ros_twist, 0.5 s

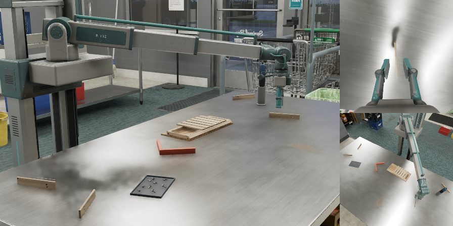R 823 601 69, 0 0 -100, -26 97 0, 34. Base. Camera 1687 -1411 578, -58 78 -25, 81 59 -1

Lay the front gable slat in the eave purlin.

twist: {linear: {x: 0.020, y: 0.006, z: -0.013}, angular: {x: 0.00, y: 0.00, z: 0.00}}
gripper: {position: 0.019}
cmd_vel: {linear: {x: 0.000, y: 0.000}, angular: {z: 0.000}}
